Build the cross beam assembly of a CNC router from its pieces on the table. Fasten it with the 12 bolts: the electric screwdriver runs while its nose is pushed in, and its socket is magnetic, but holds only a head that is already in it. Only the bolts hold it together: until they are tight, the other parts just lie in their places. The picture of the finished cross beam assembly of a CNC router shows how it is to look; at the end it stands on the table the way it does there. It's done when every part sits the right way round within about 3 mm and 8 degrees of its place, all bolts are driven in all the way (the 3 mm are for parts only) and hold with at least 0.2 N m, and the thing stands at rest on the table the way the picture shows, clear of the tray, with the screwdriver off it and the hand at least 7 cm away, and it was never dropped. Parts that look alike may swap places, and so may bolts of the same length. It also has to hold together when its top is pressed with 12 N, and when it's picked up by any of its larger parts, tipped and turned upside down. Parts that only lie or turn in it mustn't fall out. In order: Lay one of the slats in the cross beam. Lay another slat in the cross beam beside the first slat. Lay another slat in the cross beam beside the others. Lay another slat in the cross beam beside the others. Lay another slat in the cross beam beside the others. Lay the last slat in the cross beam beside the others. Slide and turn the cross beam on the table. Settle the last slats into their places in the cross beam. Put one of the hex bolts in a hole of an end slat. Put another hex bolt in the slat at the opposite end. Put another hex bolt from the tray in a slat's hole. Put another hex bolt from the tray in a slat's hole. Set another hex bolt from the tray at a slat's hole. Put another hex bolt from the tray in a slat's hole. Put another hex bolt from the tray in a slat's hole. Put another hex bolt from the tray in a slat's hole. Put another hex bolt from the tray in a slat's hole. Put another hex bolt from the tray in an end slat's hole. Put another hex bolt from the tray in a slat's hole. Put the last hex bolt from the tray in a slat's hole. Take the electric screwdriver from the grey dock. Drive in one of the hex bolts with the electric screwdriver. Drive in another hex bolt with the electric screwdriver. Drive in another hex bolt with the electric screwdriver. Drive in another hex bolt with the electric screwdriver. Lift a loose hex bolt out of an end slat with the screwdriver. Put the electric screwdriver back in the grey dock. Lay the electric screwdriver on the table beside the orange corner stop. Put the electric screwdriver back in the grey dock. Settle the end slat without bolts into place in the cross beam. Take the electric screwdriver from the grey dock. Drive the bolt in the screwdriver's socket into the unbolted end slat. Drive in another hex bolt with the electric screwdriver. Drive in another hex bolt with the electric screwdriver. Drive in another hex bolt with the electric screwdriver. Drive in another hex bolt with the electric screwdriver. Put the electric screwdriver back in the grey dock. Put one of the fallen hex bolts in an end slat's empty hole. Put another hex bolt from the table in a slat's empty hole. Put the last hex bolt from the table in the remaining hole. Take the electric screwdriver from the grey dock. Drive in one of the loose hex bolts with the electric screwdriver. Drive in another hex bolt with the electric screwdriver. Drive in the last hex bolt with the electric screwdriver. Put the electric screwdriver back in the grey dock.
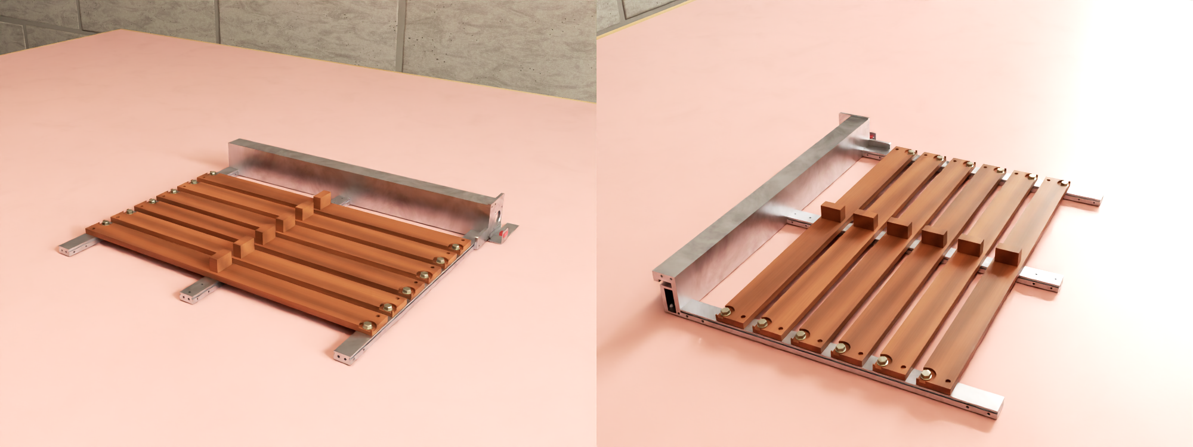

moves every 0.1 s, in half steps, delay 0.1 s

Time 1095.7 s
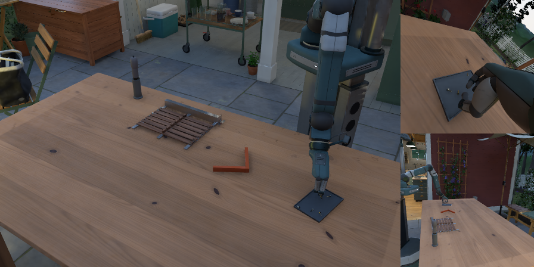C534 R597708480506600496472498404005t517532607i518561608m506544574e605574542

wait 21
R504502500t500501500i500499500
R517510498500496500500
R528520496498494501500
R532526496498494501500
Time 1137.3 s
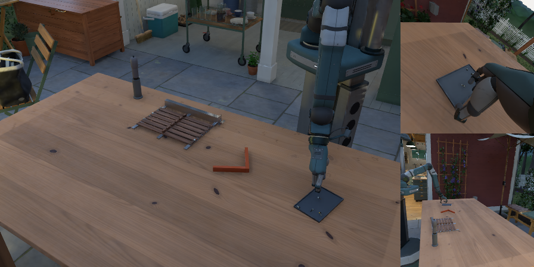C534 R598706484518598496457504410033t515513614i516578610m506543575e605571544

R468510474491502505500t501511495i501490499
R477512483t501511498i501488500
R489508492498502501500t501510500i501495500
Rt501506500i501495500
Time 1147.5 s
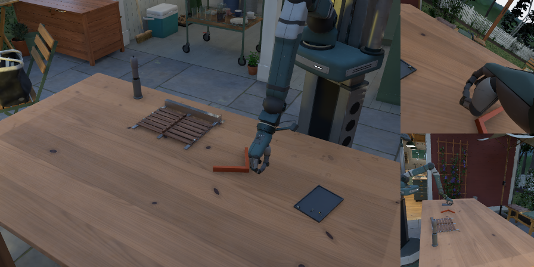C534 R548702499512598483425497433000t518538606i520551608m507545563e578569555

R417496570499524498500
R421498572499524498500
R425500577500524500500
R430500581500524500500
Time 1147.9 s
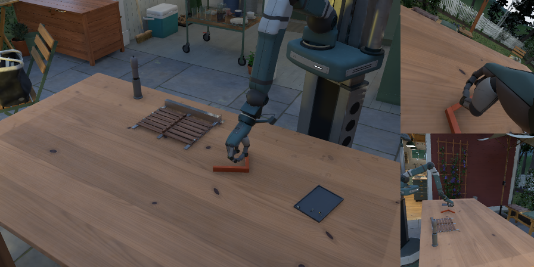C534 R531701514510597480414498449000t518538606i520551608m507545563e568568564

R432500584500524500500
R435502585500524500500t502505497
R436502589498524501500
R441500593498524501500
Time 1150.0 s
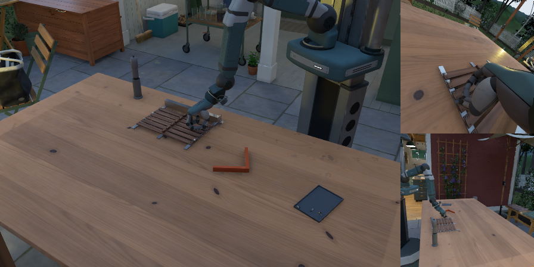C534 R495709575498597476400498501000t519538606i520551608m507545563e545573597

hold
hold
hold
hold
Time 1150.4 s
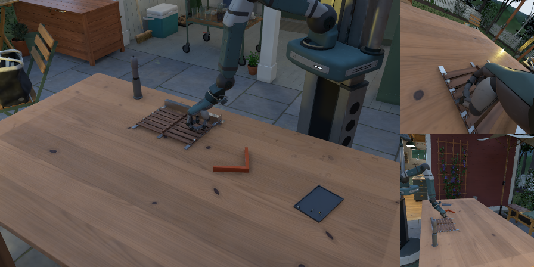C534 R495709575498597476400498501000t519539606i520551608m507545563e545573597

hold
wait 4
R500502496
R501506481498496501500
R504510473501494502500
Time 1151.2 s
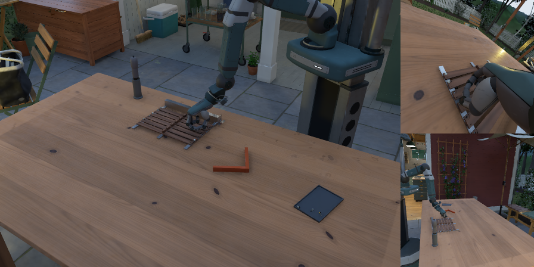C534 R495709574498597476400498501000t519539606i520551608m507545563e545574596

R504514482
R501514493500498500500
R500512496
hold
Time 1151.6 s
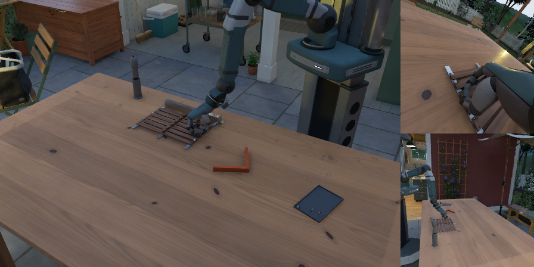C534 R496712571498597476400498498000t519539606i520551608m507545563e544576594

R500502500
hold
hold
R500500500
hold
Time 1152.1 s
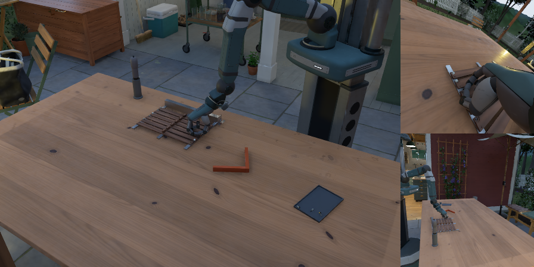C534 R496713570499597476400498498000t519539606i520551608m507545563e544577594

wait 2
Rt501503498i500497498
Rt500501500i500499500
Rt500498500i500502500
Rt500496500i500504500
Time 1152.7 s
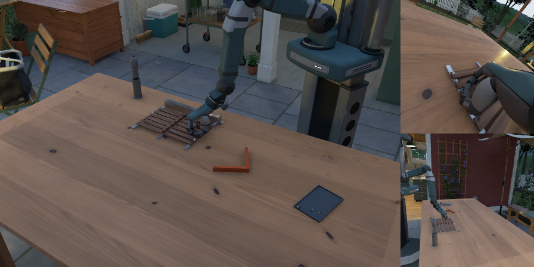C534 R496713570499597476400498498000t519538606i520551608m507545563e544577594

Rt500495500i500505500
Rt499499500i499506500m500499505
Rt499500500m500499506
Rm500500506
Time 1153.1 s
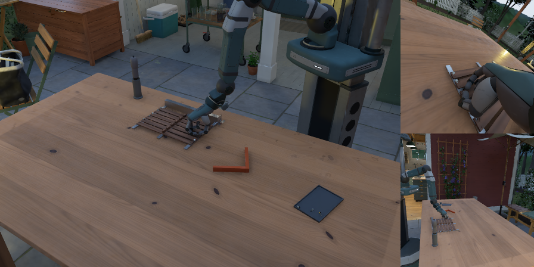C534 R496713570498597476400498498001t518535606i520557608m507544565e544577594

Ri499501500m500500506
Rm500500505
hold
hold
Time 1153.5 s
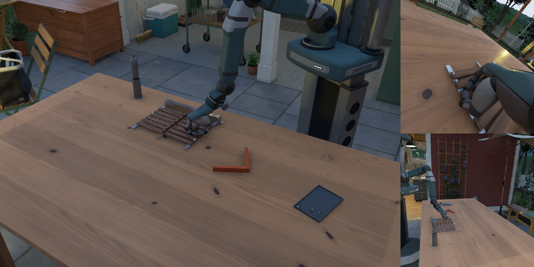C534 R496713570499597476400498498001t518535606i519559608m507544573e544577594

R500498500m500500501
R500494500
R500492500
R501492502
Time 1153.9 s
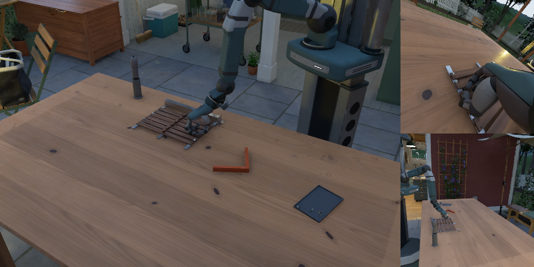C534 R496712570498597476400498498001t518535606i518559608m507544574e544577594

R501494506500502500500t500504500i501495500
R501498515500504500500
R500500521500504500500i500495500
R500504521500504500500i500496500
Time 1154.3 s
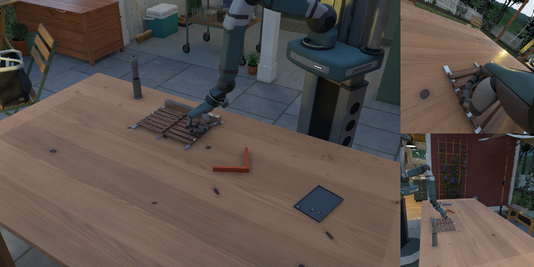C534 R496711573498597476400498500000t518538606i519554608m507544574e544576595

R500508513t500502501
R501508506t499503500
R499508503t500504500
R499506498t500501499i500497498
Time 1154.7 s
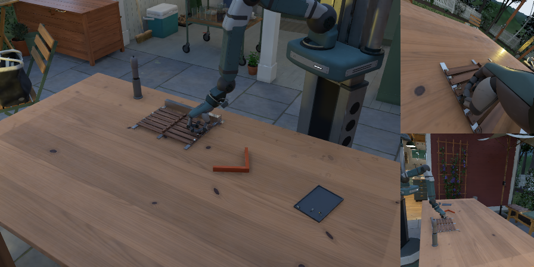C534 R496712575498597476400498501000t517540607i519552609m507544574e544576596

R499504494t500501499m500500498
R501502493i501497498m500500497
R501502493500498500500m500500497
R500500491m500500498
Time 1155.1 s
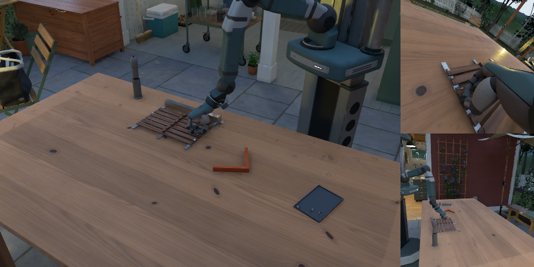C534 R496713574498597476400498501000t517540607i519551608m507544572e543578596

R500498491500498500500m500500498
R501496493
R501496493
R501498493500498500500
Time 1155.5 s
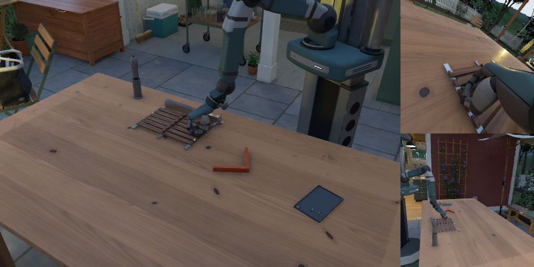C534 R496713572498597476400498499000t517540606i520550607m507544569e544577595

R499496494
R499490498
R498484505500502500500
R496482518500504500500
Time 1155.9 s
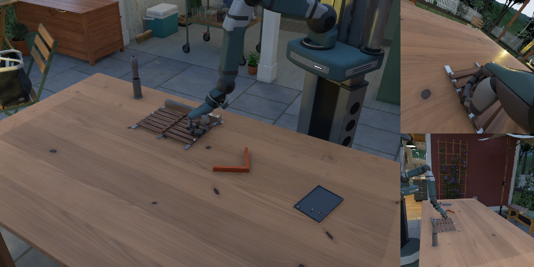C534 R496711571498597476400498499000t517540606i520550607m507544569e544576594

R494484523500506500500
R497492515
hold
hold
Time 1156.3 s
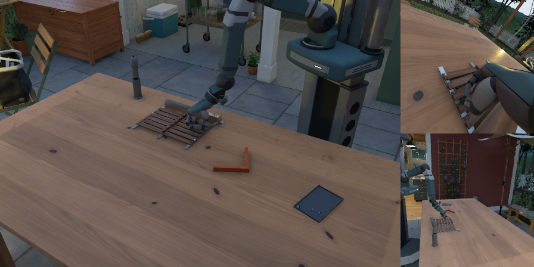C534 R495709575497597475400498502000t517540606i520550607m507544569e545574597

hold
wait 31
R501500497
R501502488500496500500t500498500i499503500m500500501
R502504478500494500500t500492502i498511501m499500503
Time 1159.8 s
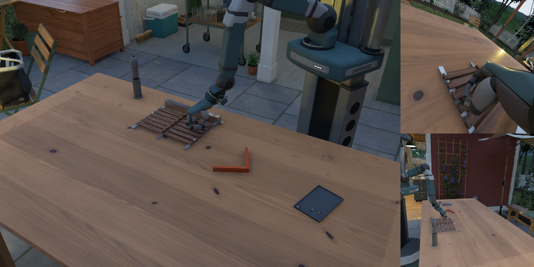C534 R495709575498597475400498501000t517540606i520550607m507544569e545574596

R505510475500494500500t500488500i498513500m499500505
R504514478500496500500t500489500i498512500m500500502
R501516486i499507500m500500502
R500516496500498500500
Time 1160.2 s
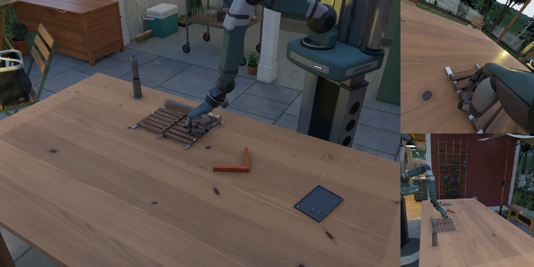C534 R496711570499597476400498498008t517530607i518563607m506544573e545576594

hold
R500502500
hold
hold
hold
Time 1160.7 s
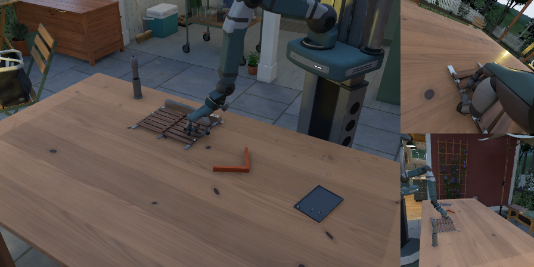C534 R496713569499597476400498497013t517527607i517566608m506544574e544578593

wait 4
R502500499t500505500i500495500
Rt500503499i500498499
Rt501504498i501496498m500500497
Rt501505498i501495498
Rm500500497
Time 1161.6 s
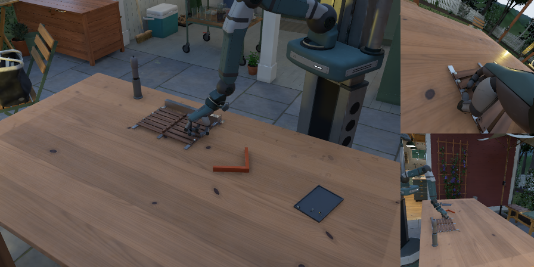C534 R496713569499597476400498497006t518532605i518562606m506544572e544578593

Rt500503499m500500497
Rt500501500i500499500m500500497
Rt500502500i500498500m500500497
Rt500503500i500497500m500500497
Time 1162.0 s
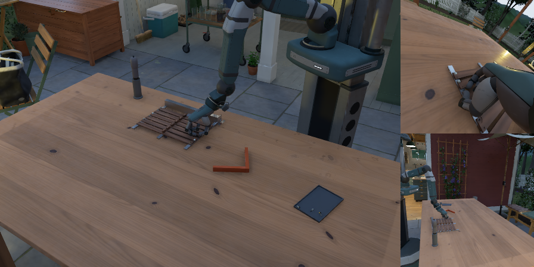C534 R496713569499597476400498497001t518535605i519559606m506544569e544578593

Rt500503499m500500497
Rt500502500m500500497
Rt500502500i500498500m500500497
Rm500501498
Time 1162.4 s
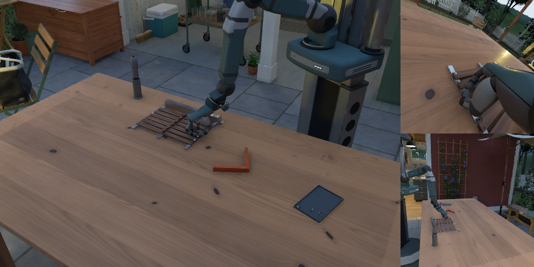C534 R496713569499597476400498497000t518538604i519556606m506544565e544578593

Rt499497502i499502502m500500507
Ri499503502
hold
Rt500497500i500503500
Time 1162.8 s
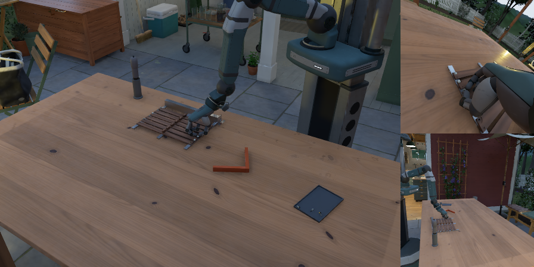C534 R496713569499597476400498497000t517536606i518558608m506544571e544578593

Rt500497500m500500502
Rt500498500i500502500m500500502
Rm500500502
Rm500500502
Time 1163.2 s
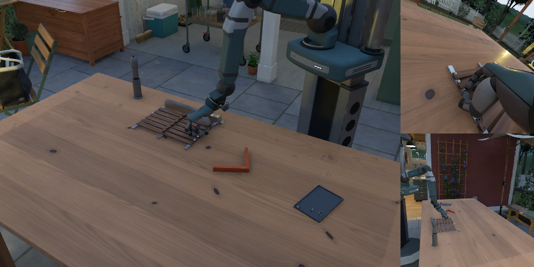C534 R496713569499597476400498497003t517534606i518560608m506544573e544578593

hold
Rt500499500
R500490500
R499480503
R496478522500506500500
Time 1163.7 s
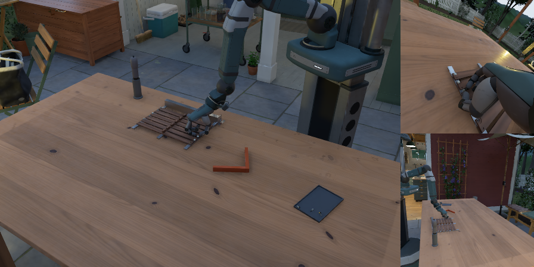C534 R496711569499597476400498497004t517533606i518561608m506544574e545576593

R495482541500510500500
R495488532
hold
hold
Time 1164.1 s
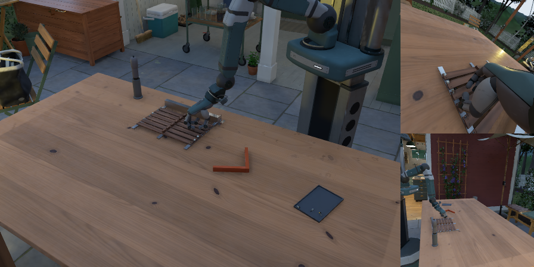C534 R495708575497597476400498501004t517533606i518561608m506544574e545573597

hold
hold
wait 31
R500498500
R500482500
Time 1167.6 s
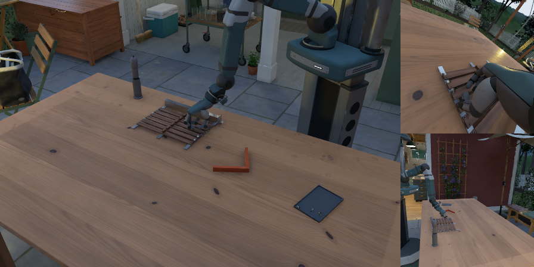C534 R495709575497597476400498501004t517533606i518561608m506544574e545573597

R501462497
R505450475500494500500
R510452447502488499500
R517468423502482499500
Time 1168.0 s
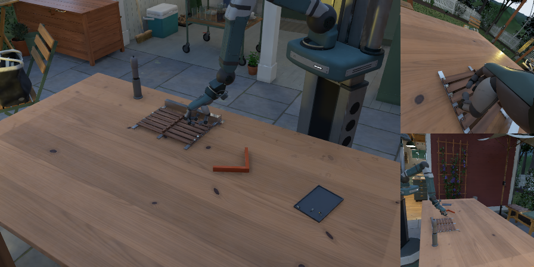C534 R496700571498597476400498498004t517533606i518561608m506544574e550565595

R524488405502478499500
R531496397501476502500
R537496396501476502500
R543498399502476499500
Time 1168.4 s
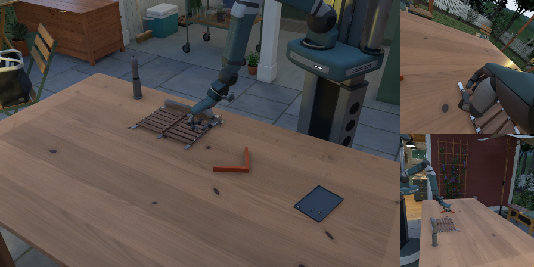C534 R501697552502597477402497481004t517533606i518561608m506544574e555564584

R544500401502476499500
R547502402501476502500
R550500403501476502500
R555500404502476499500
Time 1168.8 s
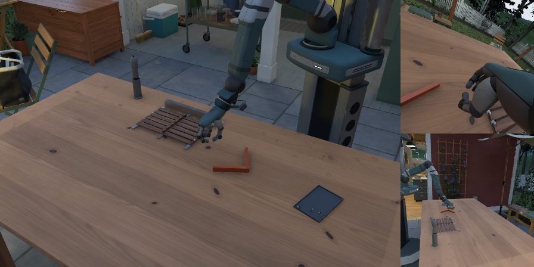C534 R509697533505598479406498466004t517533606i518561608m506544574e559565576

R559500407502476499500
R564500411501476502500
R567498414501478502500
R571496416500478500500
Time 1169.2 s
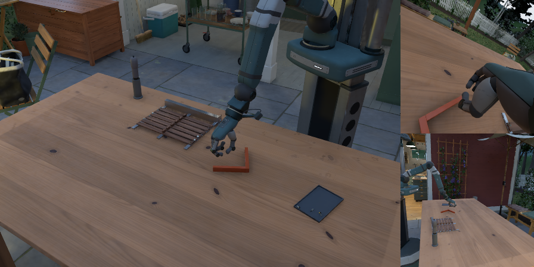C534 R522697514508598482414498449004t517533606i518561608m506544574e566567566

R572498418500478500500
R573500424501478502500
R574500426501478502500
R580500430500478500500
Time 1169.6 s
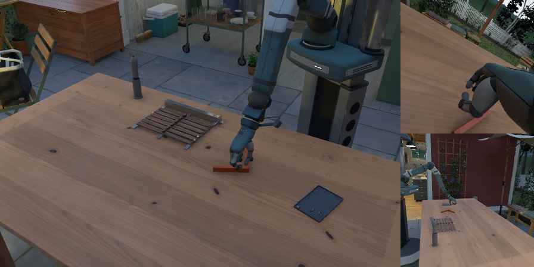C534 R537697497510598485424498435004t517533606i518561608m506544574e575568558

R587502433500478500500
R588502436500480500500
R588500439500480500500
R586498445500482500500
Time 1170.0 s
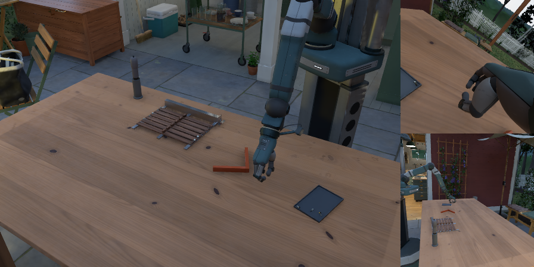C534 R554698482512598487435498424004t517533606i518561608m506544574e584570551

R583498451500482500500
R572504461500486500500
R559510470499488498500
R541518483
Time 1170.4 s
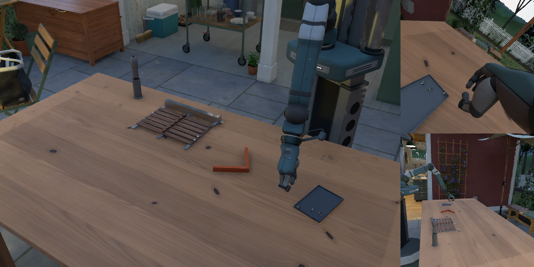C534 R571698472513599489446498416004t517533606i518561608m506544574e593572546

R522526490500496500500
R511520494
hold
hold
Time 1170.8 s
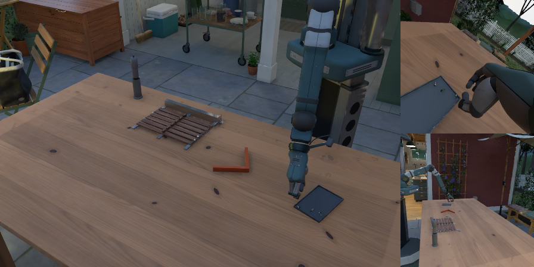C534 R577702469514599490449499414004t517533606i518561608m506544574e595576544

hold
hold
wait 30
Rt500499500i499502500
R510504501502500499500t499488502i498513500
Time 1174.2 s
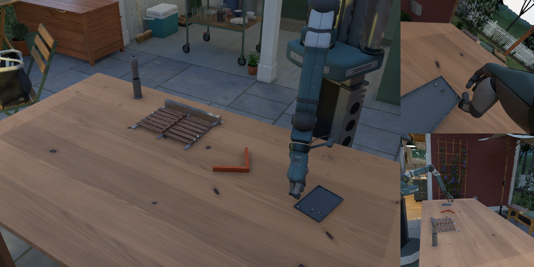C534 R577702469514598490449499414005t517533606i518561608m506544574e595576544

R525508505506500494500t497482507i497523509
R541508508511500492500t498479514i496529517
R550508512518498491500t500478515i499521514
R548512513514496492500t501484510
